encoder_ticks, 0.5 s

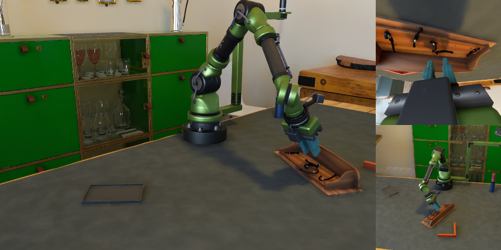R joints 2 35 -16 103 32 71 25, 433 9 66, 9 55 -83, -99 9 -5, 22. Camera 920 -933 443, -71 65 -29, 68 74 0
2071,2449,1861,3222,2412,2855,2329,22

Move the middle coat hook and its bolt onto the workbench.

2080,2480,1856,3228,2464,2841,2364,22
